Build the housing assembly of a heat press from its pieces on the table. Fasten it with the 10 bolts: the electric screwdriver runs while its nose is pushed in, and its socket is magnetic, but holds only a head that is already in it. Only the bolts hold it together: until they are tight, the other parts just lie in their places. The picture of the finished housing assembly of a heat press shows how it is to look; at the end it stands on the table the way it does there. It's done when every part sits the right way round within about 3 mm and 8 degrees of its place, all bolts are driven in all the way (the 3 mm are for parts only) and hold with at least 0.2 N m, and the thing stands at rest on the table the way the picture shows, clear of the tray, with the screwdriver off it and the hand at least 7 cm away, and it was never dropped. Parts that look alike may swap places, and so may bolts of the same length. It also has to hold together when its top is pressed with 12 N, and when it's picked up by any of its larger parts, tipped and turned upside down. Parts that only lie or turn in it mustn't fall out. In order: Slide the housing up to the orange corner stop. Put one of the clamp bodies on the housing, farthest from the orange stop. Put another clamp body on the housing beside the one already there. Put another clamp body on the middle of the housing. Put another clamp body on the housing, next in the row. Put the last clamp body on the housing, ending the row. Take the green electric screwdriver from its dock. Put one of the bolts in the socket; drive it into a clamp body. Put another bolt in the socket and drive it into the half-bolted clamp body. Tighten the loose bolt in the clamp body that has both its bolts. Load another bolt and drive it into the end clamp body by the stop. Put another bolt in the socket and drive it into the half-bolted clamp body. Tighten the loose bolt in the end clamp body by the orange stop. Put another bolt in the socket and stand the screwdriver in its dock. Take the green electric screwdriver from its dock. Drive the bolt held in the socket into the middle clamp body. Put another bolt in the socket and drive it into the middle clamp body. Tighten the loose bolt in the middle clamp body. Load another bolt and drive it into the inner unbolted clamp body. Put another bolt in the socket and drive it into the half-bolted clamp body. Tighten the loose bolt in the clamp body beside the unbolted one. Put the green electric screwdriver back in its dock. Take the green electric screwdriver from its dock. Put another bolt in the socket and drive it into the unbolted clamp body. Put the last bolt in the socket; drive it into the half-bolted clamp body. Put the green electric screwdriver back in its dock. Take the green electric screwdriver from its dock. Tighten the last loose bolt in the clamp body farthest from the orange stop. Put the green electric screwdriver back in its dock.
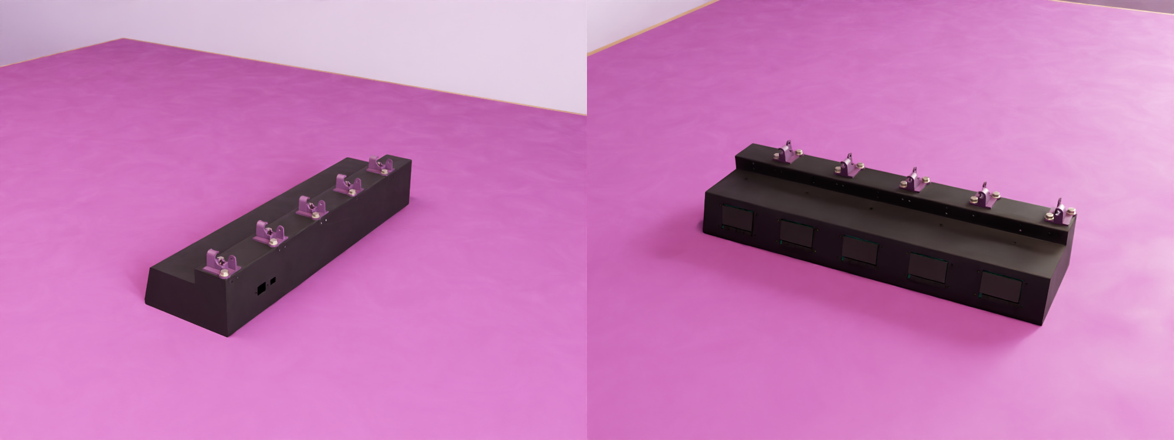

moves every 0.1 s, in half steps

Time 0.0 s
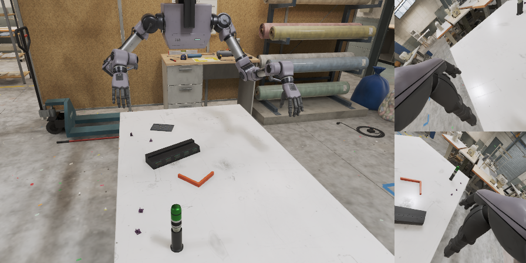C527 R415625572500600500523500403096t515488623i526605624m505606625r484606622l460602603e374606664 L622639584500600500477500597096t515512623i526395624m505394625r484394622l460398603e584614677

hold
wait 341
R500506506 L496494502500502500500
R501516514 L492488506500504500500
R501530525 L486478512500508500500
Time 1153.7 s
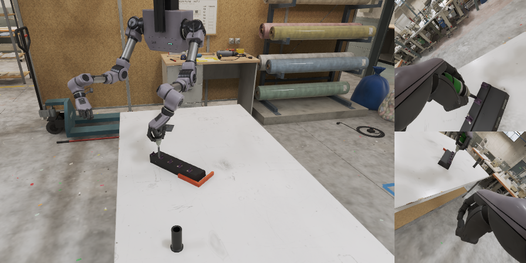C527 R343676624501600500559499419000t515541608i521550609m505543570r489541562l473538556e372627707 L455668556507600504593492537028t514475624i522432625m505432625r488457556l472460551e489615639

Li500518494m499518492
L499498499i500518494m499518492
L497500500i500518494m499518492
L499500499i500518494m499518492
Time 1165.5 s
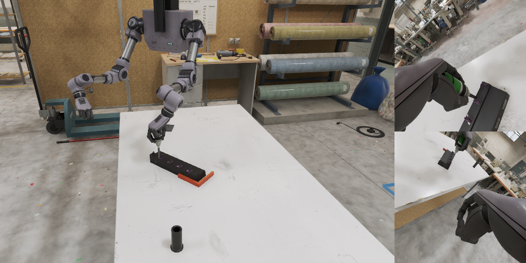C527 R343676623501600500559499419000t515541608i521550609m505543570r489541562l473538556e372627707 L455670556507600503592492537027t515475624i522433625m505432625r488457556l472460551e489615640

Li500518494m499517492
Lt504468488i500518494
Li500518495m499517493
Li500517495m499517493
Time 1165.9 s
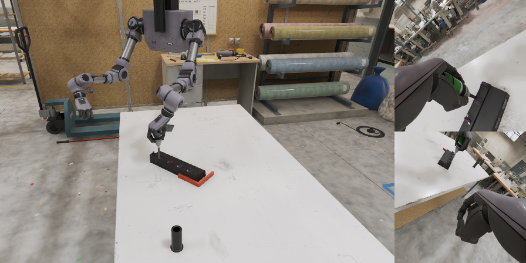C527 R343676623501600500559499419000t515541608i521550609m505543570r489541562l473538556e372627707 L455670556507600503592492537028t514475624i522433625m505432625r488457556l472460551e489615640

Li500517495m499517493
Lt504469489i500517494m499517493
Lt504470489i500517494m499516493
Lt504470490i500516495m499516493
Li500517494m499516493
Lt504469489i500517495m499517493
L500504503i500517495m499517493
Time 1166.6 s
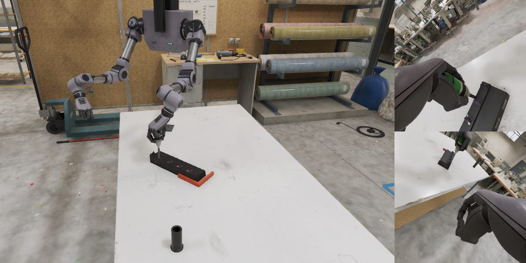C527 R343676623501600500559499419000t515541608i521550609m505543570r489541562l473538556e372627707 L455670556507600503593492537028t514475624i522433625m505432625r488457556l472460551e489615640

L500502503i500517495m499517493
L501500501i500517494m499517493
L500500500i500517494m499516493
L494502503500500494500t504470489i500517494m499516493
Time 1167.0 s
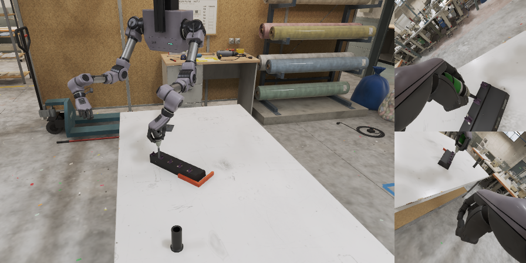C527 R343676624501600500559499419000t515541608i521550609m505543570r489541562l473538556e372627707 L455670556508600504592492537028t514475624i522432625m505432625r488457556l472460551e489615640

L486502506495500488500t504469489i500517495m499517493
L479502511492500482500t504468488i500518494
L475504513490500478500i500518494m499517492
L475506513490500478500i500518494m499517492
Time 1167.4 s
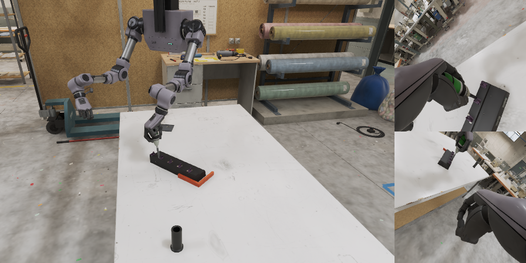C527 R343676624501600500559499419000t515541608i521550609m505543570r489541562l473538556e372627707 L451670558521598497591481538028t514475624i522433625m505432625r488457556l472460551e482617643

L475508513489500477500i500518494
L474508514489500477500i500518494
L474510514489500477500i500518494
L478508512492500479500i500518494m499518492
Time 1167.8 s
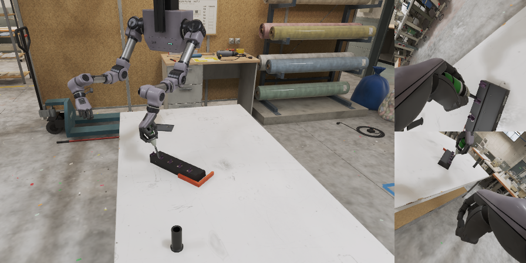C527 R343676624501600500559499419000t515541608i521550609m505543570r489541562l473538556e372627707 L446671560538592490586469540028t514475624i522433625m505432625r488457556l472460551e473618648

L485506508495500485500i500518494
L490500505497500492500i500518494m499518492
L496494504i500518494m499518492
L497486503i500518494m499518492
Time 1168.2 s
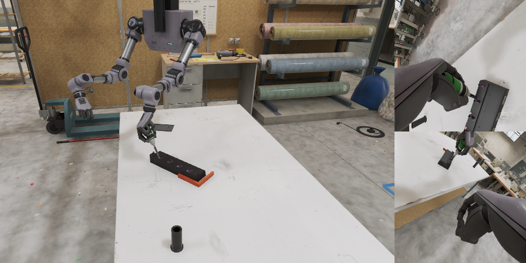C527 R343676624501600500559499419000t515541608i521550609m505543570r489541562l473538556e372627707 L445671562543590488584465541028t514475624i522432625m505432625r488457556l472460551e470618650

L494480503i500518494m499518492
L493480502i500518494m499518492
L493484502i500518494m499518492
L497490500i500518494m499518492
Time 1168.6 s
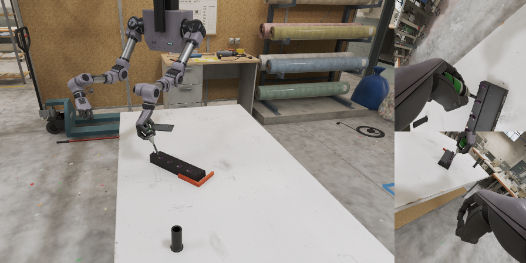C527 R343676624501600500559499419000t515541608i521550609m505543570r489541562l473538556e372627707 L444668562542590488585465541028t515475624i522432625m505432625r488457556l472460551e469618651

Li500518494m499518492
Li500518494m499518492
Li500518494m499518492
Li500518494m499518492
Li500518494m499518492
Li500518494m499518492
Li500518494m499518492
Li500518494m499518492
Li500518494m499518492
Li500518494m499518492
Li500518494m499518492
Li500518494m499518492
Li500518494m499518492
Li500518494m499518492
Li500518494m499518492
Li500518494m499518492
Li500518494m499518492
Li500518494m499518492
Li500518494m499518492
Li500518494m499518492
Li500518494m499518492
Li500518494m499518492
Li500518494m499518492
Li500518494m499518492
Li500518494m499518492
Li500518494m499518492
Li500518494m499518492
Li500518494m499518492
Li500518494m499518492
Li500518494m499518492
Li500518494m499518492
Li500518494
Li500518494
Li500518494
Li500518494
Li500518494
Li500518494
Li500518494
Li500518494
Li500518494
Li500518494
Li500518494
Li500518494
Li500518494
Li500518494
Li500518494
Li500518494
Li500518494
Li500518494
Li500518494
Li500518494
Li500518494
Li500518494
Li500518494
Li500518494
Li500518494
Li500518494
Li500518494
Li500518494
Li500518494
Li500518494
Li500518494
Li500518494
Li500518494
Li500518494
Li500518494
Li500518494
Li500518494
Li500518494
Li500518494
Li500518494
Li500518494
Li500518494
Li500518494
Li500518494
Li500518494
Li500518494
Li500518494
Li500518494
Li500518494
Li500518494
Li500518494
Li500518494
Li500518494
Li500518494
Li500518494
Li500518494
Li500518494
Li500518494
Li500518494
Li500518494
Li500518494
Li500518494
Li500518494
Li500518494
Li500518494
Li500518494
Li500518494
Li500518494
Li500518494
Li500518494
Li500518494
Li500518494
Li500518494
Li500518494
Li500518494
Li500518494
Li500518494
Li500518494
Li500518494
Li500518494
Li500518494
Li500518494
Li500518494
Li500518494
Li500518494
Li500518494
R500500503 L500492500i500518494
R502502510500496500500t500499500i500502500m500500502r500500502l500500502 L499482499i500518494
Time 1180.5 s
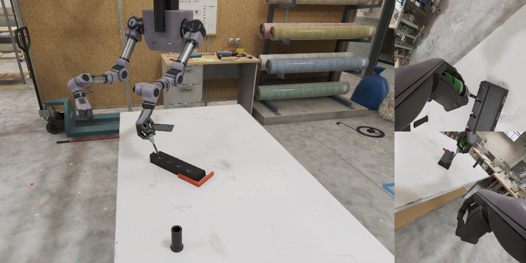C527 R343676624501600500559499419000t515541608i521550609m505543570r489541562l473538556e372627708 L444667562542590488585466541028t515475624i522432625m505432625r488457556l472460551e469618651

R504504522500490500500t500496500i500505500m500500504r500499503l500499503 L497468500i500518494m499517493
R505506537497486500500t500495501i500506501m500500504r500499504l500499503 L492452503502504504500i500518494m499517493
R505508548497482500500 L485442505503510508500i500518494
R504508558497478500500 L475442510506516514500i500518494m499518492
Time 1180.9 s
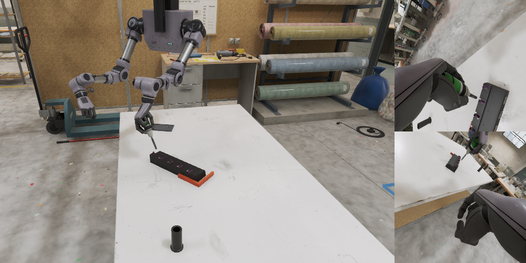C527 R344677631500600498566499425000t515536608i522556610m505543574r489540566l473537559e371630714 L442658563539591487587468537028t515475624i522432625m505432625r488457556l472460551e468617650

R503508559497476500500i500501500 L467448513508522518500t503468488i500518494
R503508562497474500500 L461450516510524519500i500518494
R505506561499474499500 L458454516511526521500i500518494
R506506559499476499500 L460456515512526522500i500518494
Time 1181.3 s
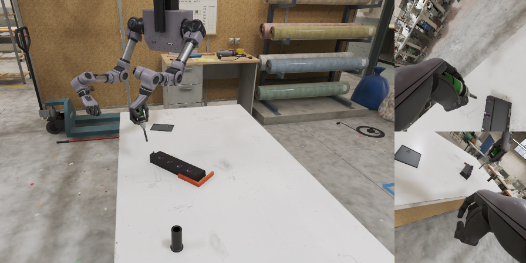C527 R345679644500600496579497439000t515536609i522557610m505543574r489540566l473537559e369633725 L433648566524596488596479520028t514475624i522432625m505432625r488457556l472460551e468615648

R506508559499476499500 L460456512512526522500i500518494
R505510561497476500500 L460458515511526521500i500518494
R503510562497476500500 L460456515510526522500i500518494
R505506563500476500500 L461458516511526523500i500518494
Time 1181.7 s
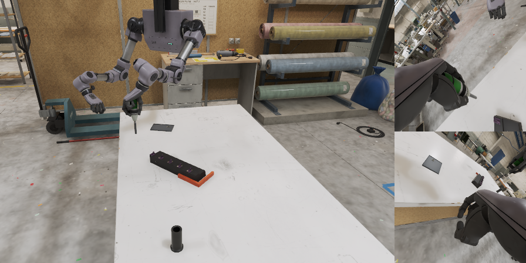C527 R346681658501600494589497455000t515536609i522557610m505543574r489540566l473537559e366634736 L424639570506600492600494499028t514475624i522432625m505432625r488457556l472460551e468610643

R505504561499476499500 L463460515512526522500i500518494
R505506561497474500500 L464460513512526522500i500518494
R503510562497474500500 L461458513511526523500i500518495m499517493
R505510561499476499500 L463460515510524522500i500518495m499517493
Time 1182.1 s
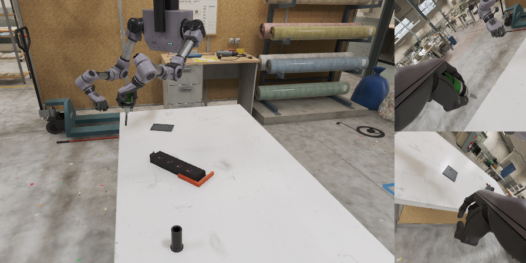C527 R347682671501600492596496472000t515536609i522557610m505543574r489540566l473537559e363633747 L415631573489599501597511480028t514475624i522432625m505432625r488457556l472460551e468605638

R505510561499476499500 L461458516511526521500t504469489i500517495m499517493
R506508562497476500500 L458458516511526521500t504470490i500516495m499516493
R509508559497476500500 L458456513510524522500t504472491i500516495m499515494
R509508556499478501500 L462460512511522521500t503473491i500515495m499515494
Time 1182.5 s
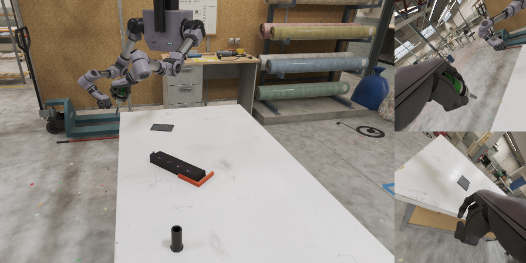C527 R349684685503600491599496490000t515536609i522557610m505543574r489540566l473537559e361631758 L406622577475596512589527463028t514475624i522432626m505432625r488457556l472460551e466596633

R507506546500482500500 L471466509509520517500t503474492i500515496m499514495
R503504532499486499500 L479474505505514512500t503475492i500514495m499514494
R500502518499492499500 L486484504503508508500t503472491i500515495m499515494
R500500508 L493492502i500515495m499515494
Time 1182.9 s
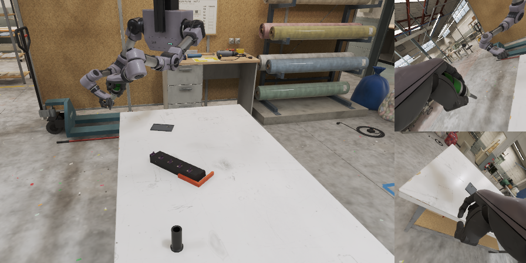C527 R350685692504599490600496500000t515536609i522557610m505543574r489540566l473537559e360630764 L400617579468593520581538456028t514475624i522432625m505432625r488457556l472460551e465588630

Lt504469489i500517495m499517493
Lt504468488i500518494
Li500518494
Li500518494
Li500518494
Li500518494
Li500517495m499517493 B499500502
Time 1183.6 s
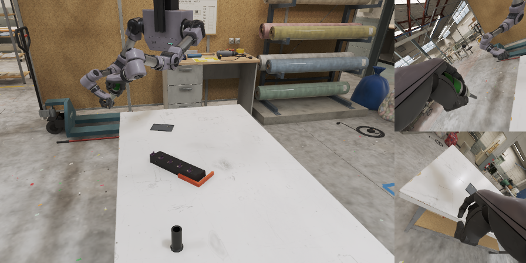C527 R350685692504599490600496500000t515536609i522557610m505543574r489540566l473537559e360630764 L400617579468592520581538455028t514475624i522432625m505432625r488457556l472460551e465587629

Lt504469489i500517495m499517493 B498499507
Li500517495m499517493 B496498514
Li500517495m499517493 B495497520
Lt503471490i500516495m499516493 B493497526
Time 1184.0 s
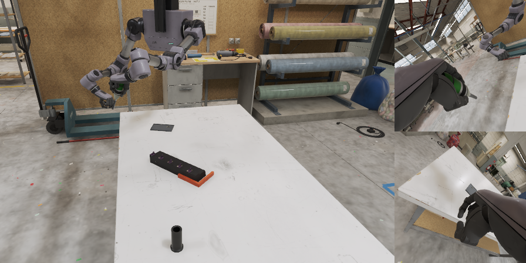C527 R351685690504599490600496504000t515536609i522557610m505543574r489540566l473537559e359630762 L406617579467592519583538459028t514475624i522432625m505432625r488457556l472460551e468587631

R500500500 Lt503472490i500516495m499515493 B491496533
Lt503473491i500515495m499515494 B489495539
Lt503471490i500516495m499516493 B487493546
Li500516495m499516493 B486493550
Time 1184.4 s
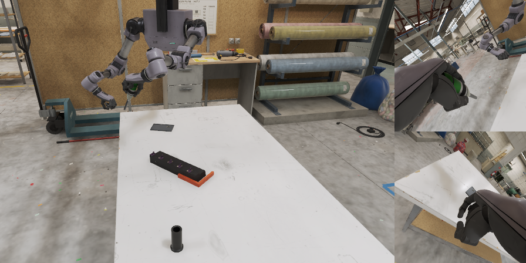C527 R357685684505599491599496516000t515536609i522557610m505543574r489540566l473537559e356630756 L424617580465592515587538468028t514475624i522432625m505432625r488457556l472460551e480587639

Lt504470490i500516495m499516493 B485492556
Li500516495m499516493 B484491561
Lt503471490i500516495m499516493 B483491564
Li500516495m499515493 B481490569
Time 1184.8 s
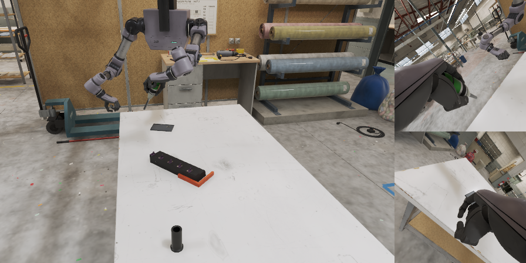C527 R366685675507599492594496533000t515536609i522557610m505543574r489540566l473537559e353630745 L450617584463592508591538484028t515475624i522432625m505432625r488457556l472460551e495588652

Li500516495m499516493 B480489574
Li500516495m499516493 B479489577
Lt504470490i500516495 B479489577
Li500516495 B478488581
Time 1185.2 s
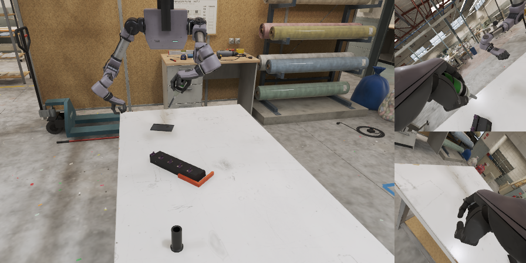C527 R380685666509599494584496553000t515536609i522557610m505543574r489540566l473537559e351630732 L483617597462592500592538505028t514475624i522433625m505432625r488457556l472460551e511588674

Li500516495m499516493 B478487584
Lt503471490i500516495m499515493 B478488583
Lt503472490i500516495 B477488583
Lt503471490i500516495m499516494 B476487587
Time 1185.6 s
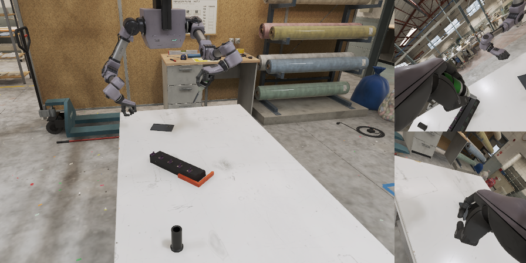C527 R398685660510599496568496573000t515536609i522557610m505543574r489540566l473537559e353630717 L515617619463592490588538529028t514475624i522433625m505432625r488457556l472460551e523588701

Lt504469489i500517495m499516493 B477487585
Li500517495m499517493 B478488583
Li500517495m499516493 B478488583
Li500517494m499516493 B479488580
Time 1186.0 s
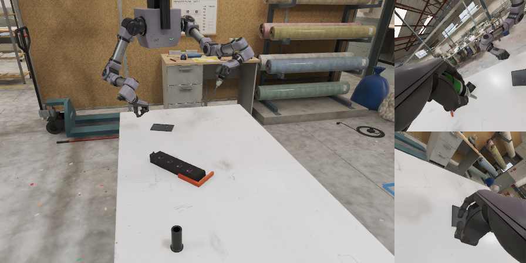C527 R417685660510599499548496588000t515536609i522557610m505543574r489540566l473537559e359630703 L540617649467592481578538550028t515475624i522432625m505432625r488457556l472460551e527588730

Lt503470489i500517494m499516493 B478488581
Lt503470490i500516495 B479489577
Lt503469489i500517495m499516493 B480490573
Li500517495m499517493 B481490570
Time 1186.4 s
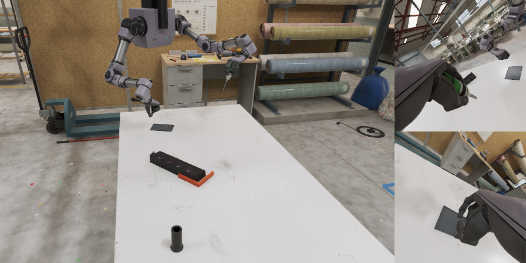C527 R434685663510599501526496597000t515536609i522557610m505543574r489540566l473537559e367630692 L556617682472592474564538567028t514475624i522433625m505432625r488457556l472460551e524588757

Li500517495m499516493 B483491564
Lt504470489i500517494m499516493 B484491560
Lt504470490i500516495m499516493 B485492556
Li500516495m499516493 B486493552
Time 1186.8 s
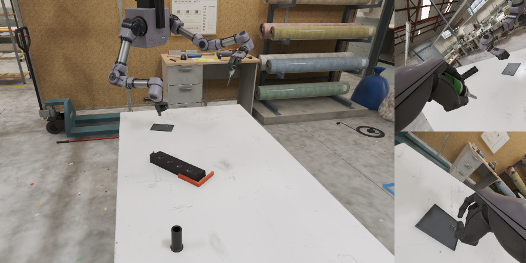C527 R446685668510599503507496600000t515536609i522557610m505543574r489540566l473537559e376630684 L563617709478592469551538577028t514475624i522433625m505432625r488457556l472460551e518588778

Li500516495m499516493 B488494545
Lt503471490i500516495m499515493 B489494539
Lt503472491i500515496m499515494 B491495533
Lt503471490i500516495m499516494 B492497527
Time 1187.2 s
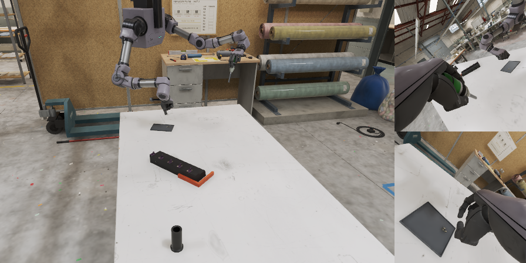C527 R453685673509599504495496600000t515536609i522557610m505543574r489540566l473537559e382630680 L564617728481592467541538583028t514475624i522433625m505432625r488457556l472460551e511588790

Li500516495m499516494 B494498521
Li500516495m499516493 B496498515
Li500516495m499515493 B498499508
Lt503472490i500515495m499515493
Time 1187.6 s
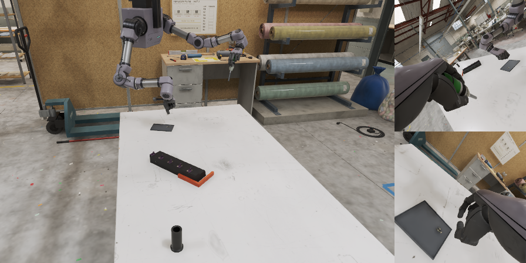C527 R456685675509599505490496599000t515536609i522557610m505543574r489540566l473537559e384630679 L564617736483592466537538585028t514475624i522433625m505432625r488457556l472460551e509587795

Lt503472491i500515495m499515494
Li500516495
Lt503470490i500516495m499516493
Li500516495m499516493
Li500516495m499515493
Lt504471490i500516495m499515493
Li500516495m499515493
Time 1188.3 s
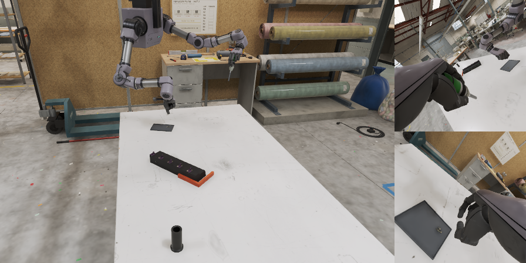C527 R456685675509599505490496599000t515536609i522557610m505543574r489540566l473537559e384630679 L564617736483592466537538585028t514475624i522433625m505432625r488457556l472460551e509587795

Li500516495m499516494
Lt503470489i500516495m499516493
Li500516495m499516493
Li500516495m499516493
Li500516495m499516493
Li500516495m499516493
Li500516495m499516493
Li500516495m499516493
Li500516495m499516493
Li500516495m499516493
Li500516495m499516493
Li500516495m499516493
Li500516495m499516493
Li500516495m499516493
Li500516495m499516493
Li500516495m499516493
Li500516495m499516493
Li500516495m499516493
Li500516495m499516493
Li500516495m499516493
Li500516495m499516493
Li500516495m499516493
Li500516495m499516493
Li500516495m499516493
Li500516495m499516493
Li500516495m499516493
Li500516495m499516493
Li500516495m499516493
Li500516495m499516493
Li500516495m499516493
Li500516495m499516493
Li500516495m499516493
Li500516495m499516493
Li500516495m499516493
Li500516495m499516493
Li500516495m499516493
Li500516495m499516493
Li500516495m499516493
Li500516495m499516493
Li500516495m499516493
Li500516495m499516493
Li500516495m499516493
Li500516495m499516493
Li500516495m499516493
Li500516495m499516493
Li500516495m499516493
Li500516495m499516493
Li500516495m499516493
Li500516495m499516493
Li500516495m499516493
Li500516495m499516493
Li500516495m499516493
Li500516495m499516493
Li500516495m499516493
Li500516495m499516493
Li500516495m499516493
Li500516495m499516493
Li500516495m499516493
Li500516495m499516493
Li500516495m499516493
Li500516495m499516493
Li500516495m499516493
Li500516495m499516493
Li500516495m499516493
Li500516495m499516493
Li500516495m499516493
Li500516495m499516493
Li500516495m499516493
Li500516495m499516493
Li500516495m499516493
Li500516495m499516493
Li500516495m499516493
Li500516495m499516493
Li500516495m499516493
Li500516495m499516493
Li500516495m499516493
Li500516495m499516493
Li500516495m499516493
Li500516495m499516493
Li500516495m499516493
Li500516495m499516493
Li500516495m499516493
Li500516495m499516493
Li500516495m499516493
Li500516495m499516493
Li500516495m499516493
Li500516495m499516493
Li500516495m499516493
Li500516495m499516493
Li500516495m499516493
Li500516495m499516493
Li500516495m499516493
Li500516495m499516493
Li500516495m499516493
Li500516495m499516493
Li500516495m499516493
Li500516495m499516493
Li500516495m499516493
Li500516495m499516493
Li500516495m499516493
Li500516495m499516493
Li500516495m499516493
Li500516495m499516493
Li500516495m499516493
Li500516495m499516493
Li500516495m499516493
Li500516495m499516493
Li500516495m499516493
Li500516495m499516493
Li500516495m499516493
Li500516495m499516493
Li500516495m499516493
Li500516495m499516493
Li500516495m499516493
Li500516495m499516493
Li500516495m499516493
Li500516495m499516493
Li500516495m499516493
Li500516495m499516493
Li500516495m499516493
Li500516495m499516493
Li500516495m499516493
Li500516495m499516493
Li500516495m499516493
Li500516495m499516493
Li500516495m499516493
Li500516495m499516493
Li500516495m499516493
Li500516495m499516493
Li500516495m499516493
Li500516495m499516493
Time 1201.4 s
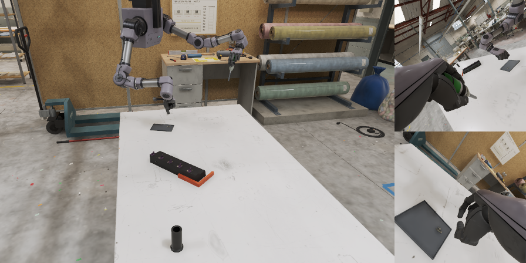C527 R456685675509599505490496599000t515536609i522557610m505543574r489540566l473537559e384630679 L564617736483592466537538585028t514475624i522433625m505432625r488457556l472460551e509587795

R501508499500498500500 Li500516495m499516493
R504520498500496500500 Li500516495m499516493
R504538498501494501500 Li500516495m499516493
R504552498501490501500 Li500516495m499516493
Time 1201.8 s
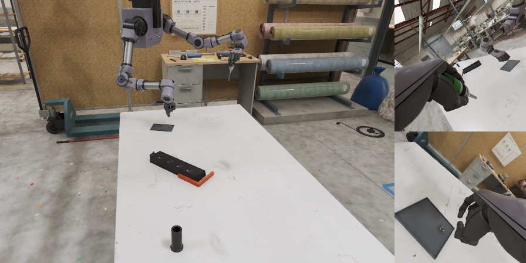C527 R457691675509599506487495599000t515536609i522557610m505543574r489540566l473537559e387631681 L564617736483592466537538585028t514475624i522433625m505432625r488457556l472460551e509587795

R506558500501490501500 Li500516495m499516493
R504556501501490501500 Li500516495m499516493
R504546501501492501500 Li500516495m499516493
R503532500500494500500 Li500516495m499516493
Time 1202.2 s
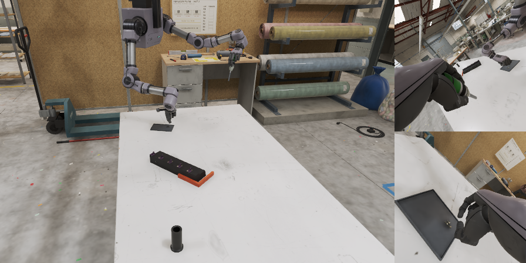C527 R458702675507599509480493598000t515536609i522557610m505543574r489540566l473537559e396635687 L564617736483593466537538585028t514475624i522433625m505432625r488457556l472460551e509587795

R501516499 Li500516495m499516493
Li500516495m499516493
Li500516495m499516493
R500500500 Li500516495m499516493
Li500516495m499516493
Li500516495m499516493
Li500516495m499516493
Li500516495m499516493
Li500516495m499516493
Li500516495m499516493
Li500516495m499516493
Li500516495m499516493
Li500516495m499516493
Li500516495m499516493
Li500516495m499516493
Li500516495m499516493
R499502499 Li500516495m499516493
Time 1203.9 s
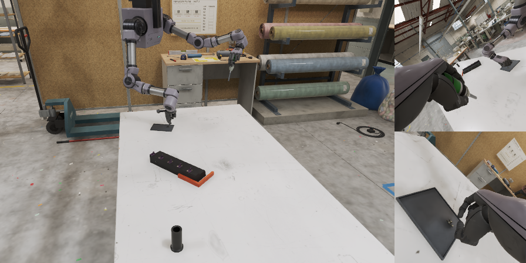C527 R458703675508599508480494598000t515536609i522557610m505543574r489540566l473537559e397635688 L564617736483592466537538585028t514475624i522433625m505432625r488457556l472460551e509587795

R494508497 Li500516495m499516493
R487516496 Li500516495m499516493
R481520497 Li500516495m499516493
R484522497 Li500516495m499516493
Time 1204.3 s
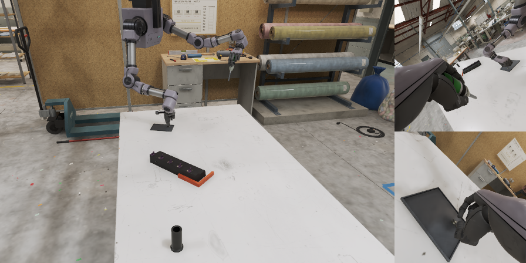C527 R455706674508599508479493598000t515536609i522557610m505543574r489540566l473537559e396635688 L564617736483592466537538585028t514475624i522433625m505432625r488457556l472460551e509587795

R491520498 Li500516495m499516493
R499516501 Li500516495m499516493
R501510501 Li500516495m499516493
R501506501 Li500516495m499516493
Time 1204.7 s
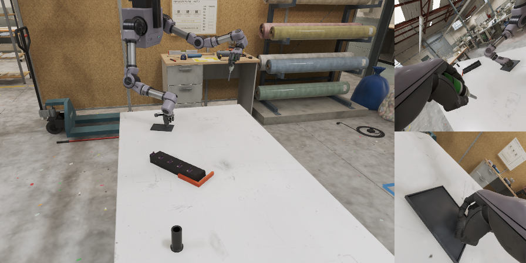C527 R454710674508599508479493598000t515536609i522557610m505543574r489540566l473537559e397635688 L564617736483592466537538585028t514475624i522433625m505432625r488457556l472460551e509587795

Li500516495m499516493
Li500516495m499516493
Li500516495m499516493
Li500516495m499516493
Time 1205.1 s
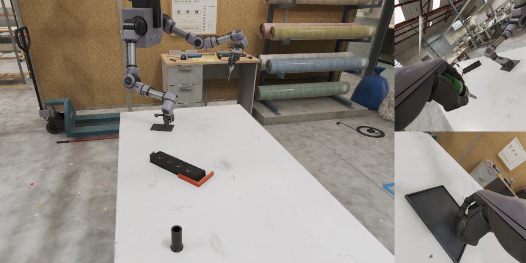C527 R454710674508599508479493598000t515536609i522557610m505543574r489540566l473537559e397635688 L564617736483592466537538585028t514475624i522433625m505432625r488457556l472460551e509587795

Li500516495m499516493
Li500516495m499516493
Li500516495m499516493
R501500499 Li500516495m499516493
R500502497 Li500516495m499516493
Li500516495m499516493
R501502499 Li500516495m499516493
Li500516495m499516493
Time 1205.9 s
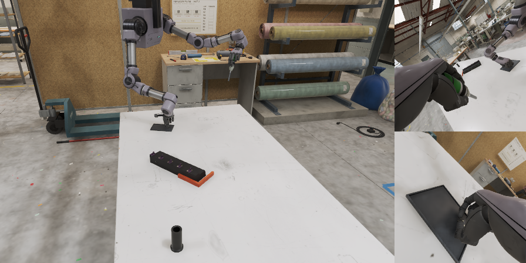C527 R454710674508599508479493598000t515536609i522557610m505543574r489540566l473537559e397635688 L564617736483592466537538585028t514475624i522433625m505432625r488457556l472460551e509587795

R501502501 Li500516495m499516493
R501504501 Li500516495m499516493
Li500516495m499516493
Li500516495m499516493
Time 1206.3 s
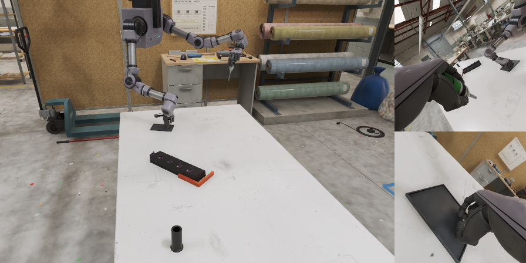C527 R454711674508599508479494598000t515536608i522557610m505543574r489540566l473537559e398635688 L564617736483592466537538585028t514475624i522433625m505432625r488457556l472460551e509587795

R500504500 Li500516495m499516493
Li500516495m499516493
R500500500 Li500516495m499516493
Li500516495m499516493
Li500516495m499516493
Rt501499500 Li500516495m499516493
Li500516495m499516493
Li500516495m499516493
Rt500499501 Li500516495m499516493
Li500516495m499516493
Li500516495m499516493
Li500516495m499516493
Li500516495m499516493
R500502497 Li500516495m499516493
R500502494 Li500516495m499516493
